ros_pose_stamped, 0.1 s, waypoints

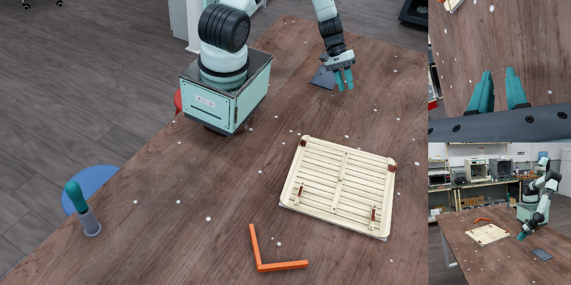R 330 292 95, 56 -28 -78, -82 -7 -56, 22. Camera 485 -837 903, -37 57 -73, 84 54 0
pose: {position: {x: 0.3304, y: 0.2920, z: 0.0953}, orientation: {x: -0.662, y: 0.672, z: -0.313, w: 0.106}}
gripper: {position: 0.0222}

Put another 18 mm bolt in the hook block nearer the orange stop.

pose: {position: {x: 0.3085, y: 0.3476, z: 0.0895}, orientation: {x: -0.771, y: 0.530, z: -0.345, w: 0.081}}
gripper: {position: 0.0232}
